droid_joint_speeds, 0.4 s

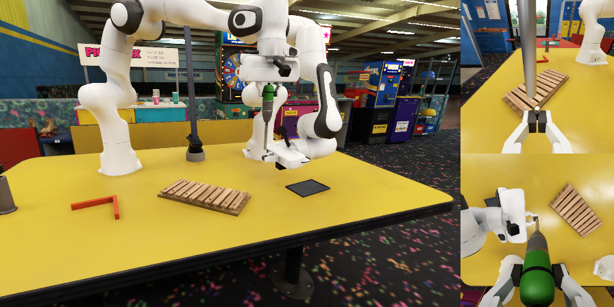R joints 54 21 0 86 1 74 54, 452 180 366, -1 0 -100, 0 -100 0, 36. L joints -9 22 5 144 84 83 14, 447 189 135, 0 -99 -11, -100 0 0, 2. Camera 1155 -174 401, -91 29 -30, 30 95 1

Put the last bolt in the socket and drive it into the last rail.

[0.00, -0.01, 0.01, 0.11, 0.00, -0.10, 0.01, 1.00, 0.00, 0.00, 0.00, 0.00, 0.00, 0.00, 0.00, 0.96]
